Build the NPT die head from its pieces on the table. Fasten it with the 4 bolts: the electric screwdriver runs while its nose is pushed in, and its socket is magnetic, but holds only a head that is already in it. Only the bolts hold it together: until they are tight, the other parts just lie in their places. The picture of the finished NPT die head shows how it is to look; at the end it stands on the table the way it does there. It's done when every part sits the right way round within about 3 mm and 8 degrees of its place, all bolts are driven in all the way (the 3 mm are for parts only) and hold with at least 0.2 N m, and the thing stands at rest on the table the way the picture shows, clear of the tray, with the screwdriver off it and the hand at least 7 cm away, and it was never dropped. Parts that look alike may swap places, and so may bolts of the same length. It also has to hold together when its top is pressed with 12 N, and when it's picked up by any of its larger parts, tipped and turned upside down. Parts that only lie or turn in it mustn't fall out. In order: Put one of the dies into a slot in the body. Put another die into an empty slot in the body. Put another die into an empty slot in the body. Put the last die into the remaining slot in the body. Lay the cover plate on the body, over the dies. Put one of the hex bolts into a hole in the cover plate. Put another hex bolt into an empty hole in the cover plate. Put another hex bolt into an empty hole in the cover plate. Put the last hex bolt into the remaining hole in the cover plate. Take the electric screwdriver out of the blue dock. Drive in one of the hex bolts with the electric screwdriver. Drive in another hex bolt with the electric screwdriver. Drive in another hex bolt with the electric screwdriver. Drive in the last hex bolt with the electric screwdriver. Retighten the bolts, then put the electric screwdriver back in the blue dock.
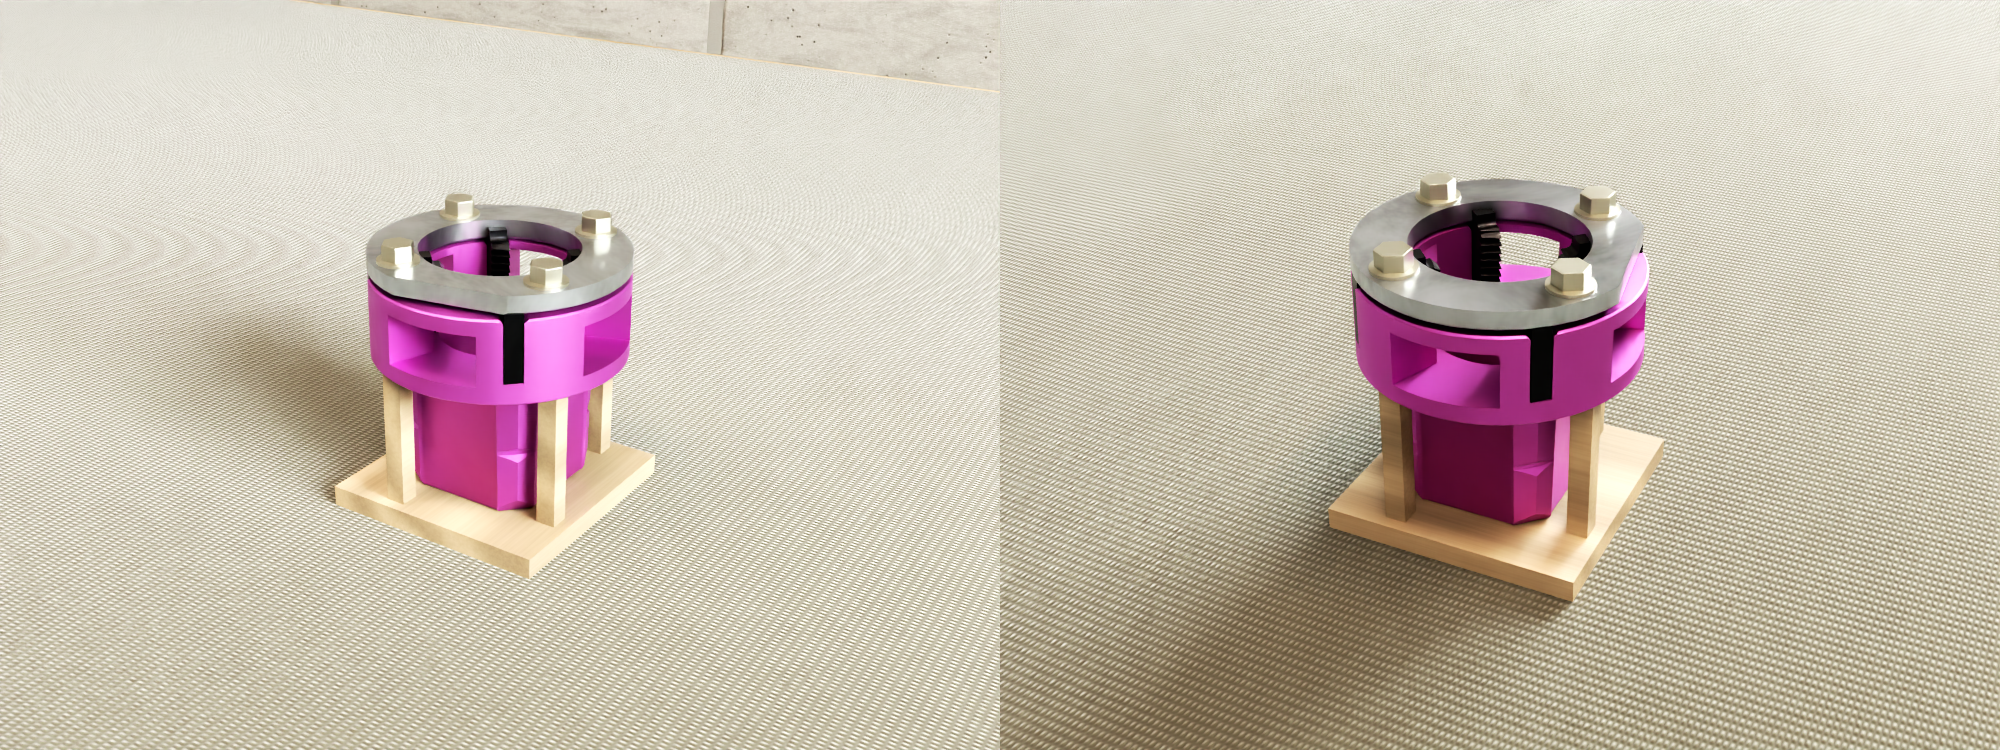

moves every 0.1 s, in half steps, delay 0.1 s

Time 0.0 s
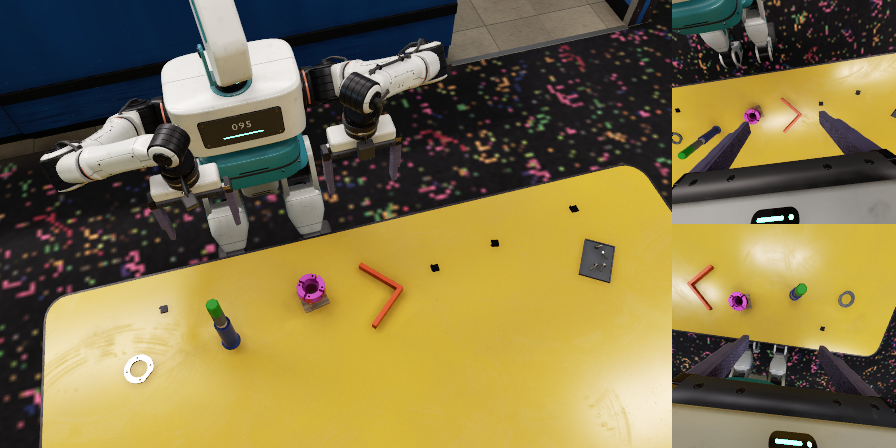C557 R415759423501600501403502474128e350724440 L499754446502600499597498524128e537720501

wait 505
B500500502
R506500500500498500500 L504500504500498500500 B500500508
R514500499500496500500 L510500509500496500500 B500500516
R521500501500496500500 L518500516500494500500 B500500524
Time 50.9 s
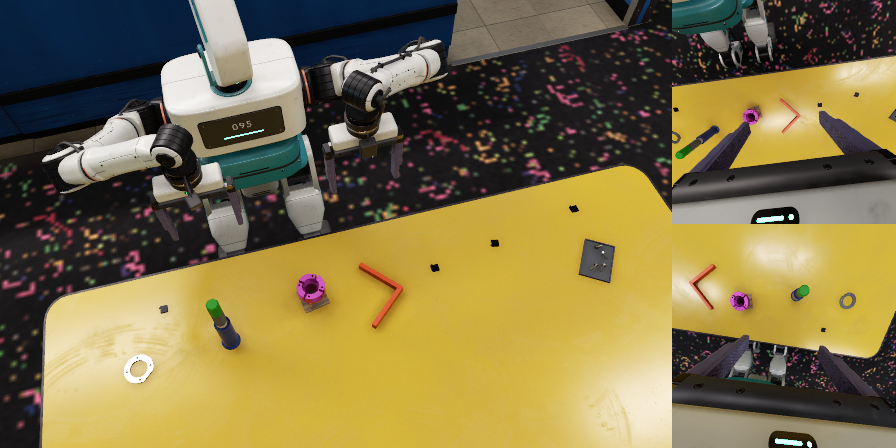C557 R418759423501600502404502472128e351724439 L501754448502600499596498527128e537720503

R526500502500494500500 L519500520500494500500e511498526 B500500532
R526500502500492500500 L518500522500494500500 B500500539
R526500502500494500500 L518500522500494500500e509498525 B500500546
R524500503500494500500 L516500521500494500500 B500500552
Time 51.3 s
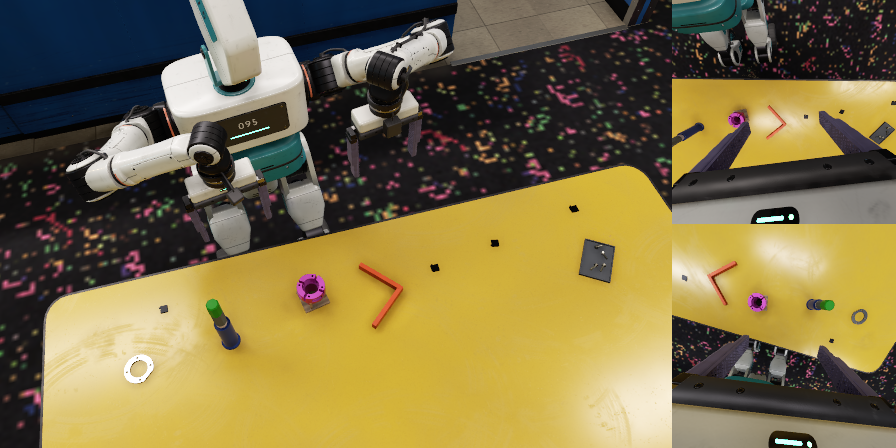C557 R435759424501600502410502457128e365724433 L513755462502600499591498542128e542720519

R523500505500494500500 L515500519500494500500e504500522 B500500558
R520500505499494499500 L512500519500494500500 B500500563
R519500506499496499500 L509498519500496500500 B500500568
R516500506500496500500 L506498517500496500500e499496518 B500500572
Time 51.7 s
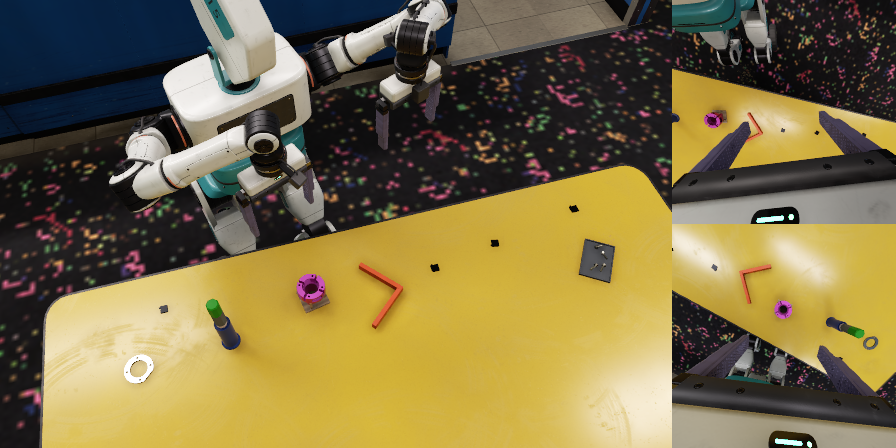C557 R459759430501600502422502438128e389723426 L527755485502600500579498561128e543721547

R513500507500496500500 L505500515500496500500 B500500575
R510500507 L503500514500496500500 B500500577
R509500505500498500500 L503500511 B500500579
R507500504500498500500 L503500508500498500500e496496507 B500500581
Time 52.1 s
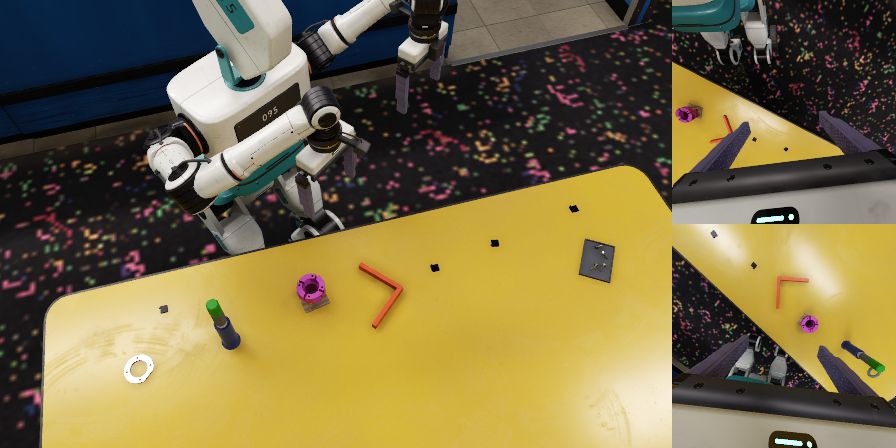C557 R485759445500600502441502420128e417723424 L535754515502600500560499580128e535721578

R504500504499498499500 L500500506 B500500581
B500500580
B500500578
R497500497 L501500496 B500500576
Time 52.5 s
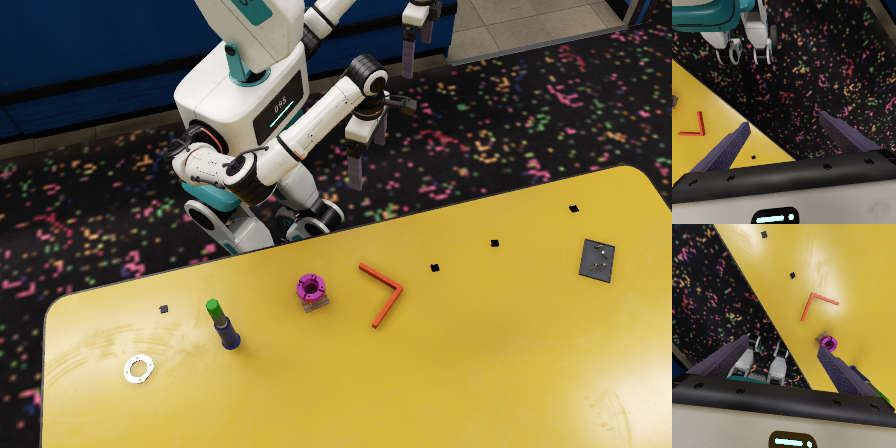C557 R505759465500600502464501407128e445723427 L536755546502600500537499593128e519721607

R497500494500502500500 L501500493501502501500 B500500573
R495500493 L501500490 B500500569
R494500489500504500500 L502500489500502500500 B500500564
R494500486 L504498487501504499500e511502488 B500500559
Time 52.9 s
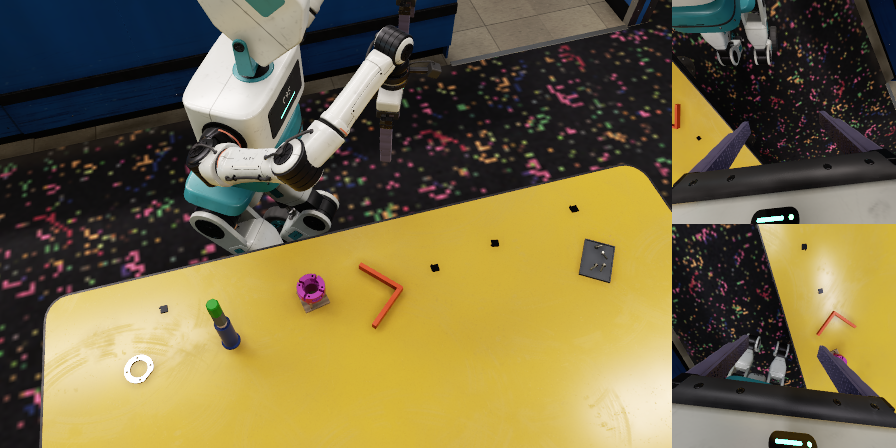C557 R517759484499600501484501401128e468723435 L530755570501600501517499599128e500720627

R492500485500504500500 L506498484501504499500 B500500554
R492500485500504500500 L508500483500504500500 B500500548
R494500483500504500500 L508500480500506500500 B500500541
R494500480500506500500 L509500478500506500500e519502485 B500500534
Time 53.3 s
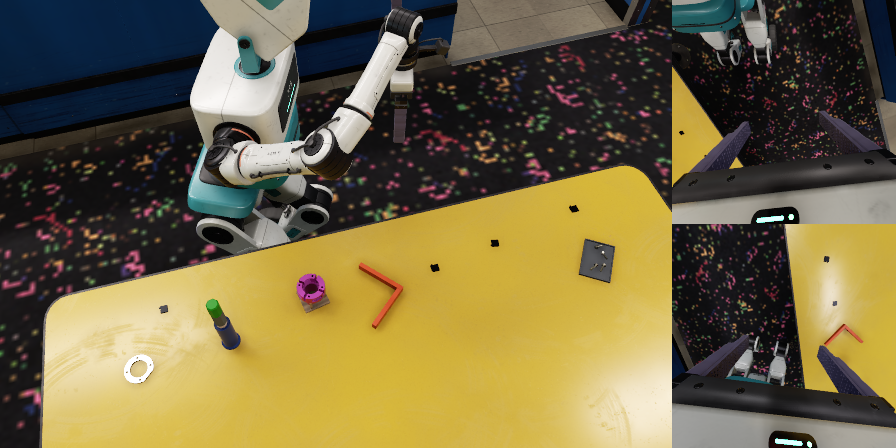C557 R523759497499600501497501400128e482723442 L525754584501600501504498600128e485720637

R492500476500506500500 L510500477500506500500 B500500527
R493500475501506501500 L513502477500506500500 B500500519
R493500475501508501500 L513500474500506500500e520500481 B500500511
R492500473500508500500 L513500474500506500500 B502500504
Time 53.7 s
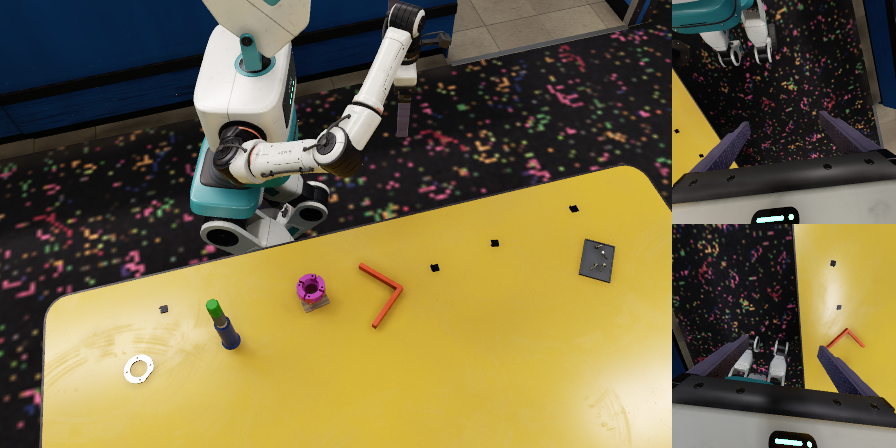C557 R524759500499600502500502400128e489724443 L523755587501600502502498600128e480720639

R492500476500506500500 L513500477500506500500 B511500500
R496500483500504500500 L511500483500506500500 B525500500
R502504491 L509502490 B540500500
B550500500
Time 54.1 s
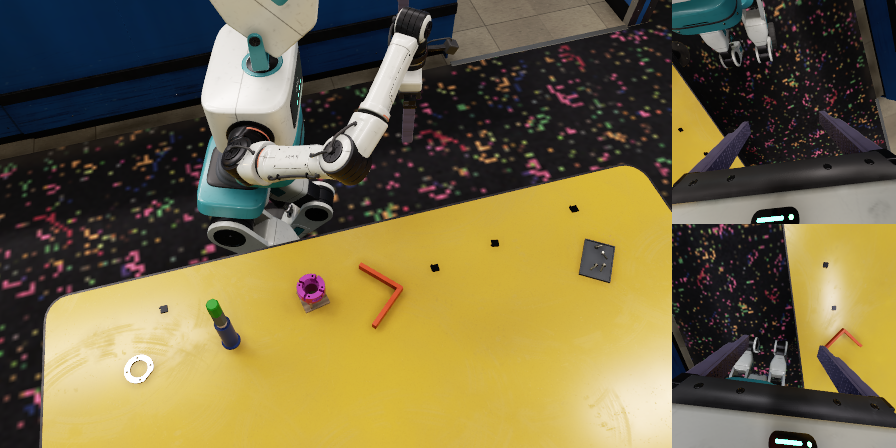C557 R529758496500600502496502400128e492724439 L532754582502600502506498600128e488719635

R501502499 B554500500
R500500500 B551500501
B544500501
B532500500
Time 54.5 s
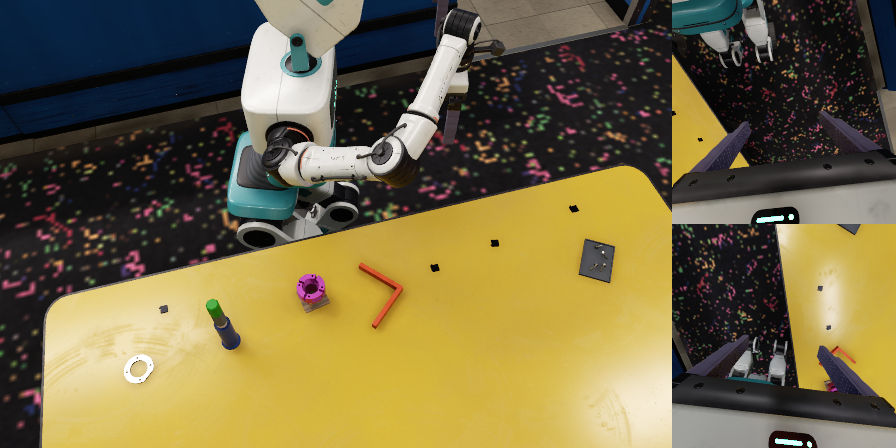C557 R553759494499600502496502400128e515724437 L556755581501600502506498600128e511719633

R497498500 B517500500
B504500498
R493498496501502499500 L497498497 B499500493
R494498489500504500500 L504498487500504500500 B500500486
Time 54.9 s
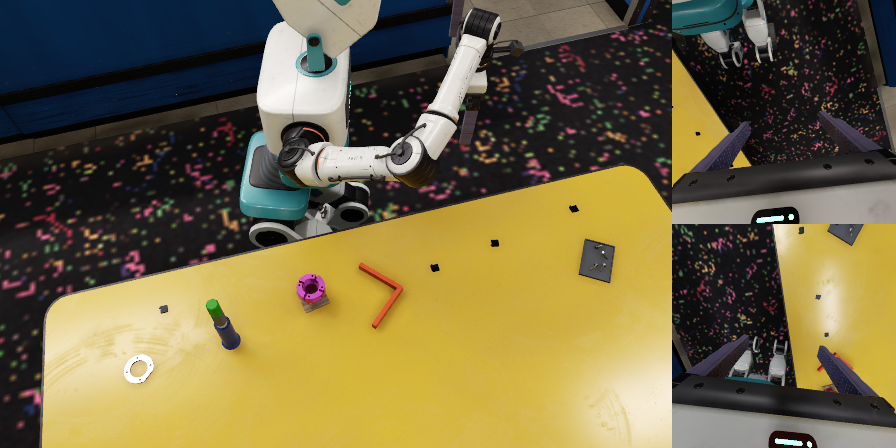C557 R559759493499600502495501400128e525724436 L563754580501600501506499600128e521719633

R496500480500506500500e487496485 L511500480500506500500 B503500478
R495502476500506500500 L512502475500506500500 B505500470
R489500476500506500500 L510500474500506500500 B505500463
R488498478500506500500 L509500476501506499500 B506500457
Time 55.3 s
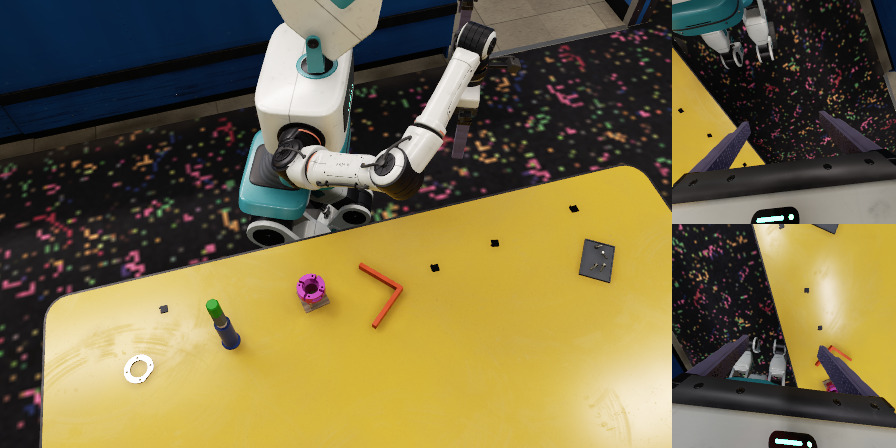C557 R555759481499600502484501401128e517724429 L569754567501600501518499598128e530719625

R489500479500506500500e484496482 L506500476501506499500 B507500451
R489500482500506500500 L506500476500506500500 B508500445
R488500483500506500500 L505500477500506500500 B508499439
R488500483500506500500 L503500479500506500500 B508499434
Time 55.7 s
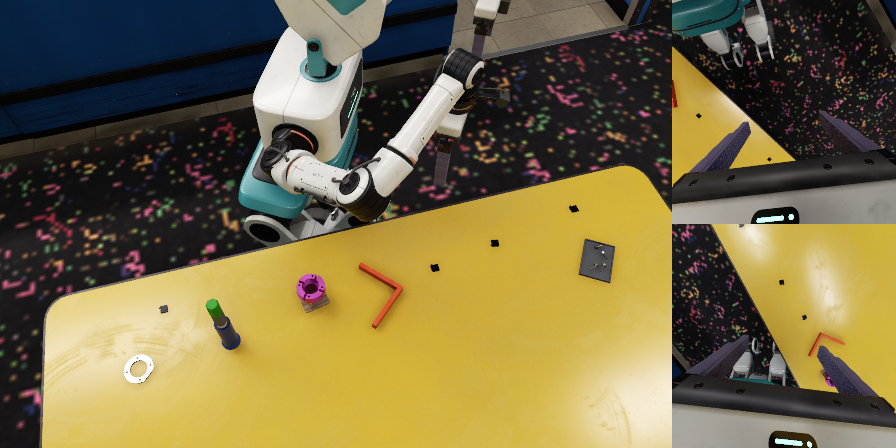C557 R546759462500600502463502407128e500724417 L578754543502600501538498593128e548718607

R488500483500504500500 L501500479 B509499431
R488498489500504500500 L499500483499504499500 B509500427
R491500492e487494496 L501500487 B510500424
R491500495500502500500 L498500490500502500500 B510499421
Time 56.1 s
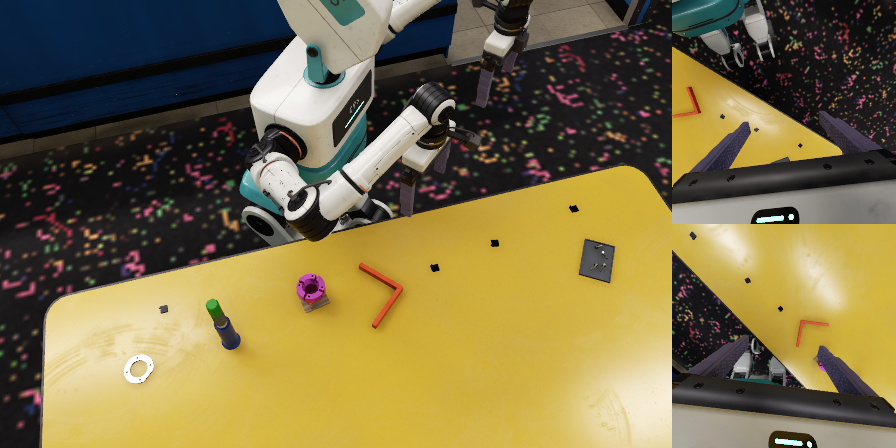C557 R530759440500600502441502419128e475725407 L581754511502600501560498580128e566717581

R491500495 L498500490500502500500 B510499420
R491500495500502500500 L497500492500502500500 B510499419
L498500496500502500500 B511499419
B511499420
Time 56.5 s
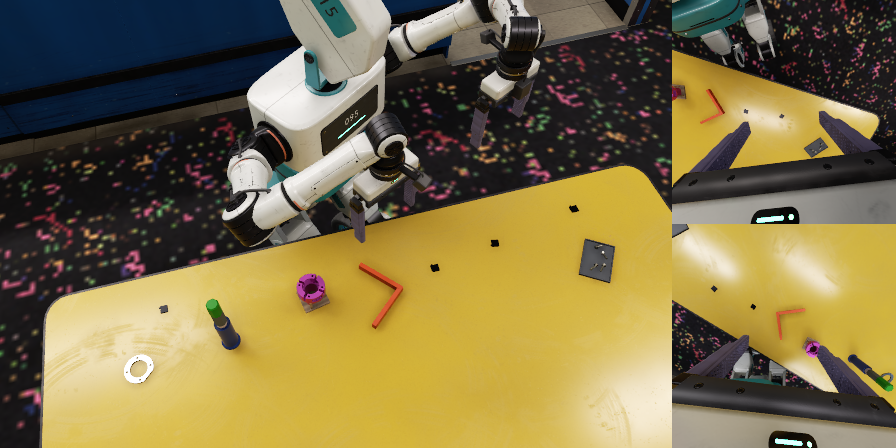C557 R508759423501600502422502438128e446724405 L576754478502600500579498561128e580717549

B510499421
R501500501 L502500504 B509500423
R504500501 L502498507499498499500 B509500426
R509500502501498501500 L506500508 B509499429
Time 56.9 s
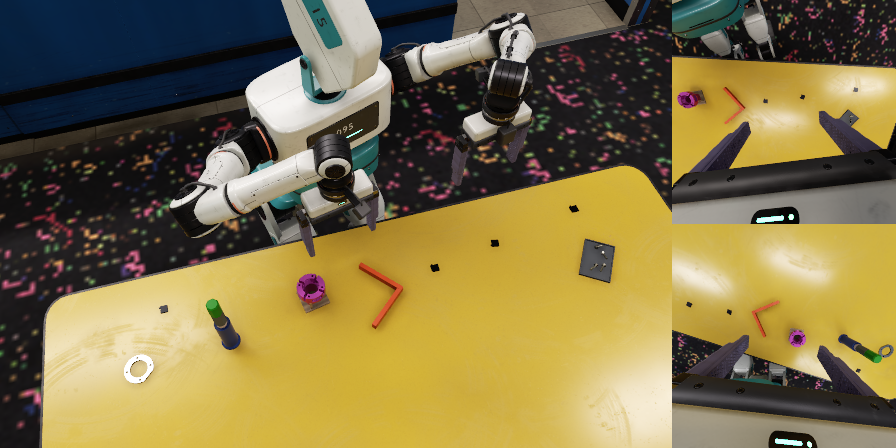C557 R485759413502600501409502459128e421724411 L564754450502600500592498540128e585717517

R510500501 L507500507500498500500 B509499433
R511500500500498500500 L506500508500496500500 B508500438
R514500499499496501500 L510500512 B508500443
R517500502499494501500 L515500514499496501500 B507500449
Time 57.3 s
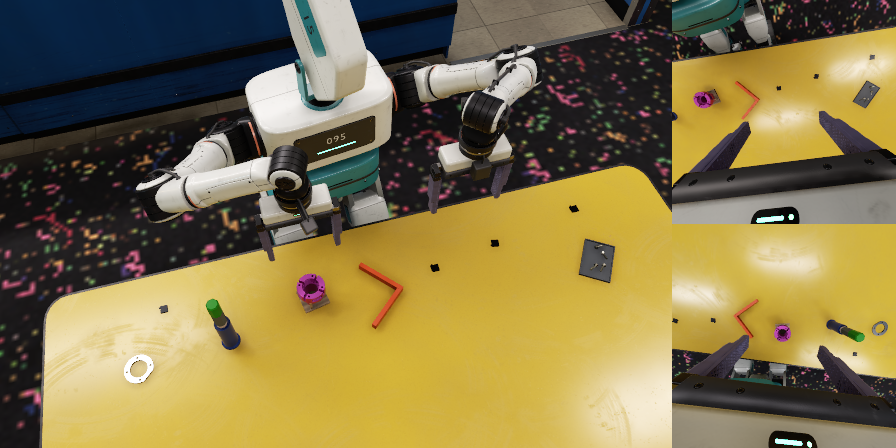C557 R467759408502600502403502476128e402724420 L551755430502600499597498523128e585718491

R517500499500496500500 L513500512500494500500 B506500455
R518500498500496500500 L515500514500494500500 B505500461
R520500496500494500500 L516500515500494500500 B504499468
R522500496500494500500 L519500515500494500500 B503499476
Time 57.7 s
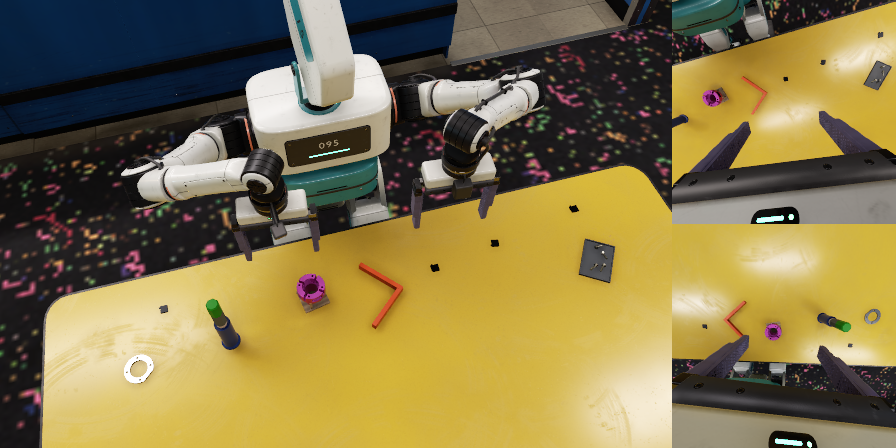C557 R457759407501600502401501485128e394724427 L543754420502600499599498514128e584718475

R524498498500494500500 L520500516500494500500 B502500483
R525498499500494500500e524504489 L523500516500494500500 B501500490
R527500498499494499500 L525500517501494501500
R522502496499494499500 L519500515500494500500
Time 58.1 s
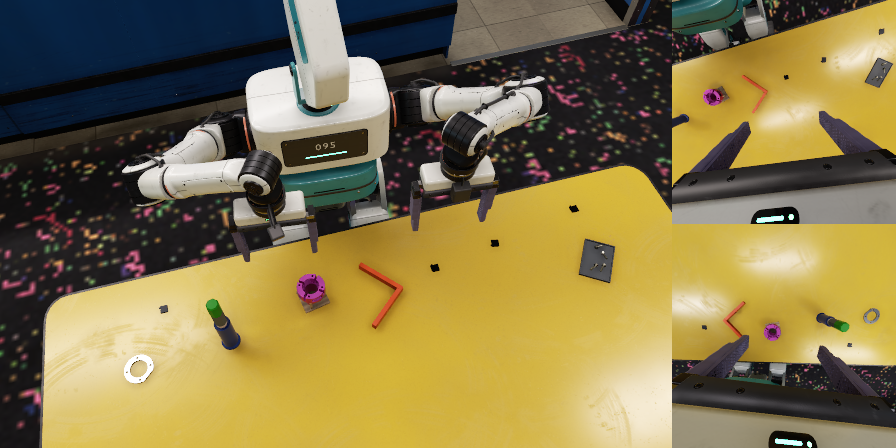C557 R457758406501600502401502485128e394724429 L543754420502600499599498514128e585719471

R515500498500496500500 L513500512500496500500
R508500500500498500500 L507500507
hold
R500500500
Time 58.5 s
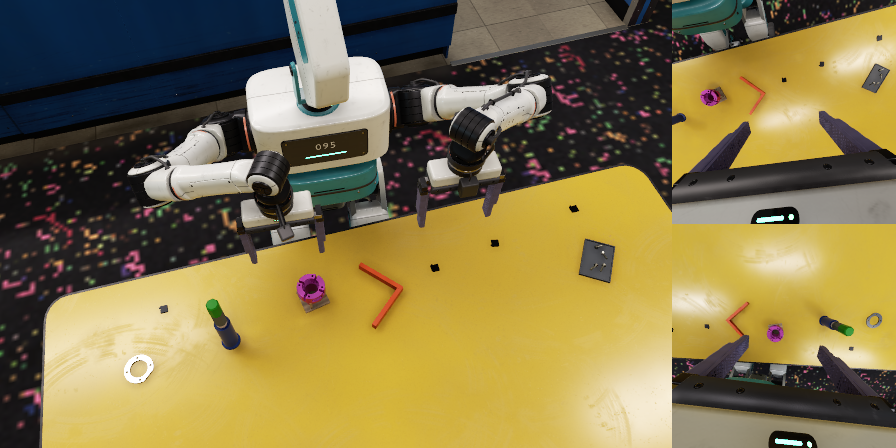C557 R460759406502600501402502483128e397724428 L546755422502600499599498516128e588720474

hold
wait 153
L499506501500500500460
L499518504500500500460e506502508
L499534507500500500460
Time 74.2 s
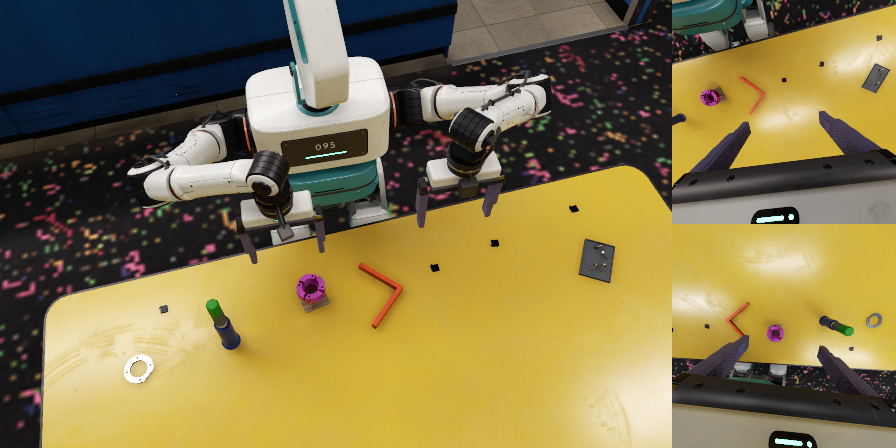C557 R460759406502600501402502483128e396724428 L546755422502600499599498516128e588721474

L499550510500498500500
L501566514500498500460
L502578518500498500460e532530519
L504586520500498500471
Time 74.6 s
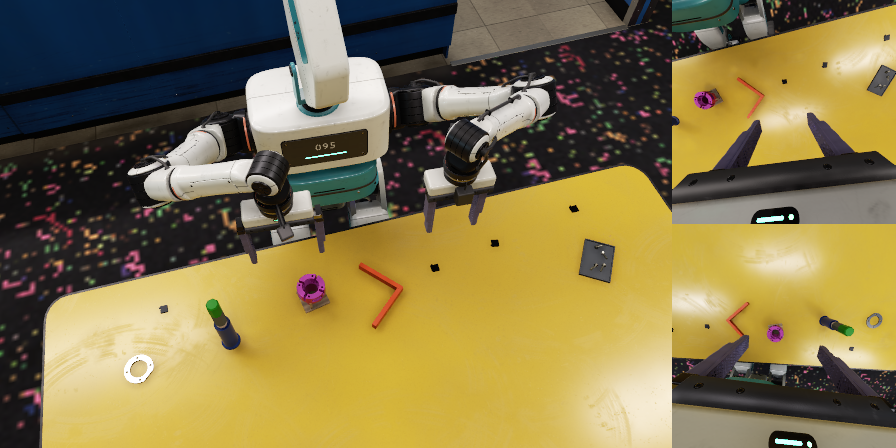C557 R460759406502600501402502483128e397724428 L546766424502600499598498517077e592725476

L502590518501498501500
L502592515
L502592518500498500500e523536516
L502592521
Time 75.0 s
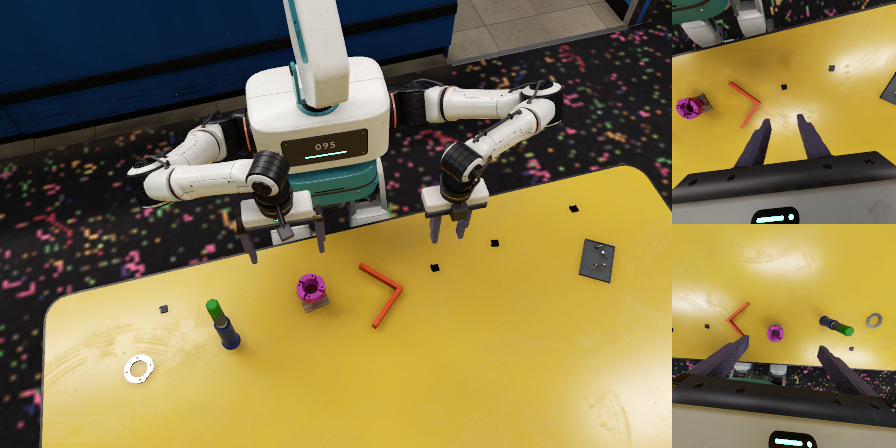C557 R460759406502600501402502483128e396724428 L546786428502600499598498518048e599733479

L501592523500498500500
L499592521
L498590520499498501500e513530509
L499590518499498501500
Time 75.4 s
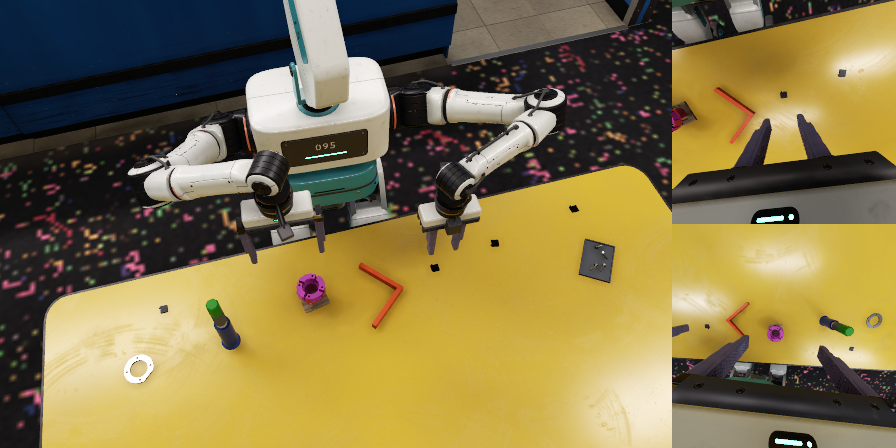C557 R460759406502600501402502483128e397724428 L546807433502600499598498520048e603741482

L499590518
L499584516501498501500
L498572509
L497558506
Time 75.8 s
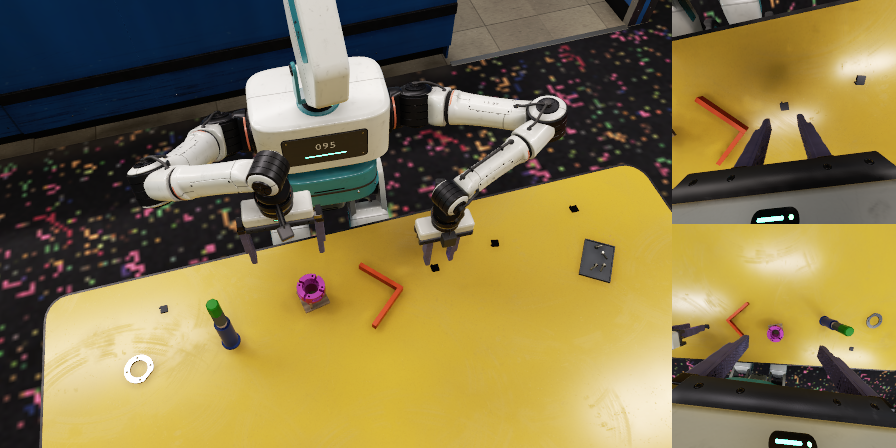C557 R460759406502600501402502483128e396724428 L546827437502600499598499521048e605749483

L499544504e500508494
L500530503
L500518500
L500510500
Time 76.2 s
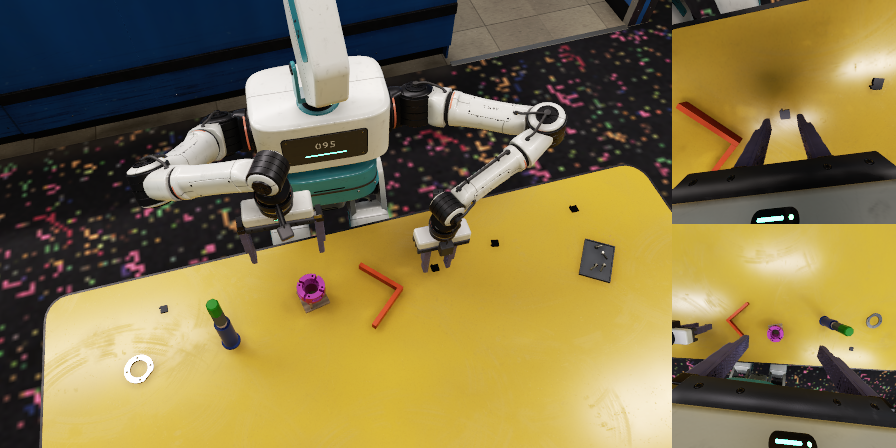C557 R460759406502600501402502483128e396723428 L546837438501600499598499522048e605751481

hold
hold
hold
hold
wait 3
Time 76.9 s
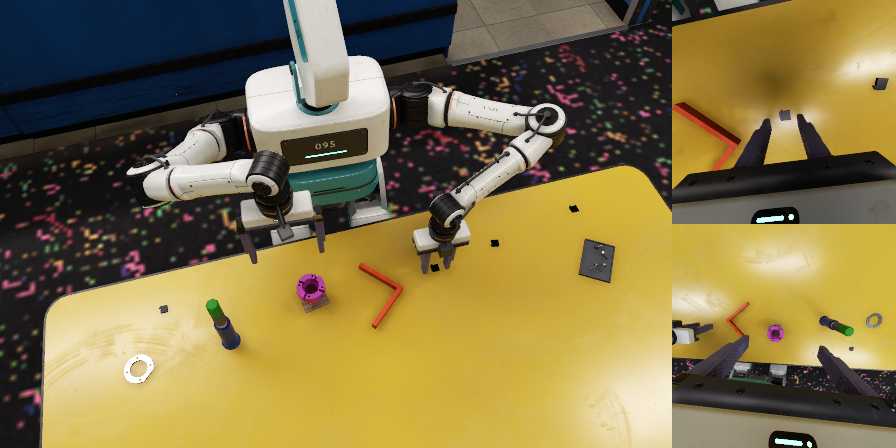C557 R460759406502600501402502483128e396723428 L546839438501600499598499522048e605752481

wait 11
L500500500499500499488
L503504500
L504510498
L504514498
L503516500
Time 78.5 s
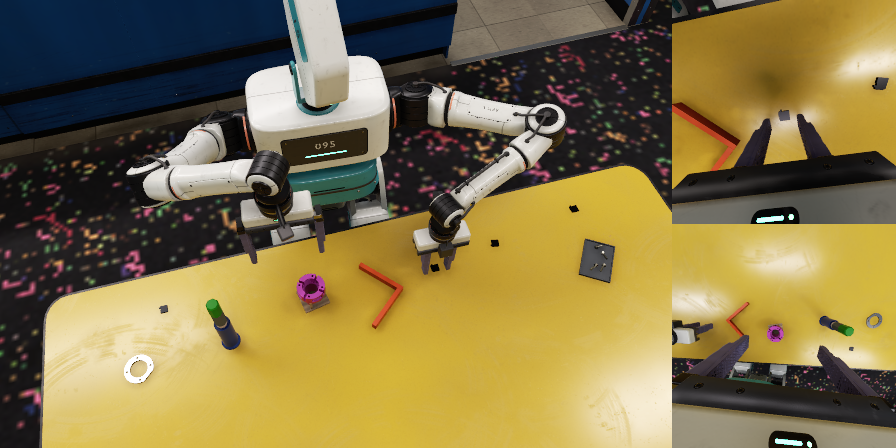C557 R460759406502600501402502483128e396723428 L546840438502600499598498522048e605752481

L503516500
L501512499
L500508500
hold
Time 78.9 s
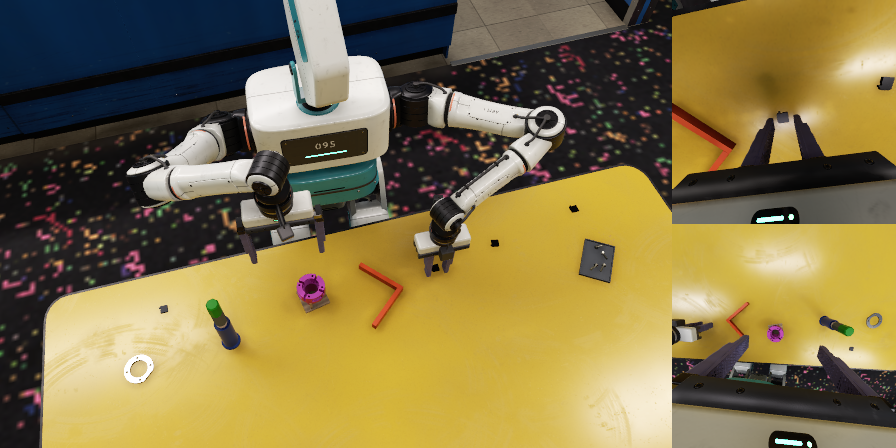C557 R460759406502600501402502483128e396723428 L547843438502600499598498522036e605754481

L500502500
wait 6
L500502500500502500481
hold
hold
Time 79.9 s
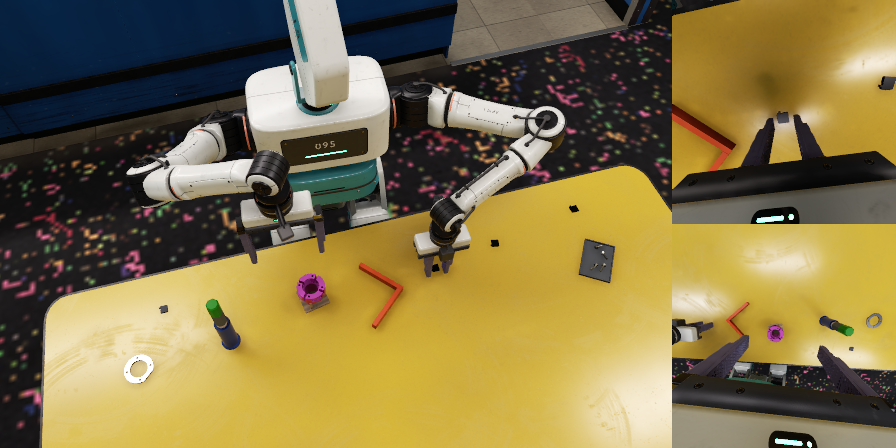C557 R460759406502600501402502483128e396723428 L547843438502600499598499521036e605754481

hold
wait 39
R501502501500500500460 L500500500
R507512504500498500460e500498506 L500492500
R513526509500498500460e496492510 L499482499
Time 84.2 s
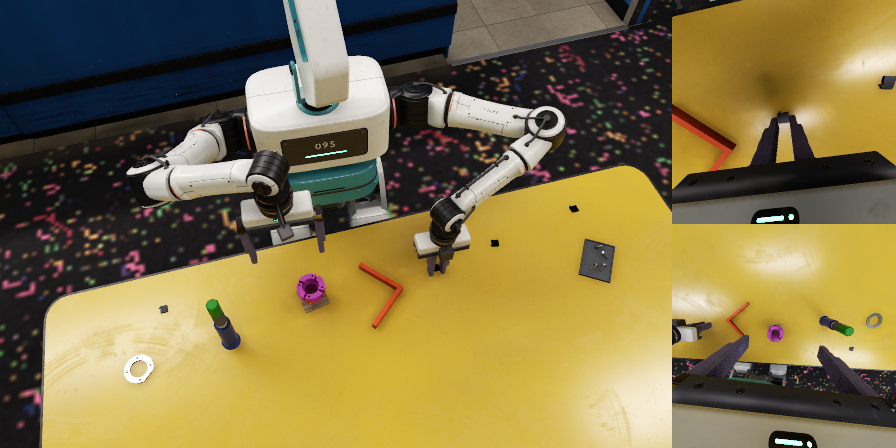C557 R460759406502600501402502483128e396723427 L547843438502600499598499521020e605754481

R519540518500496500500e493486510 L497468497500496503500
R525556526500494500460e492484512 L491458495500492506500
R532572533500492500460e499494504 L479456494498486514500
R537580537501492499460 L461458492495476523500
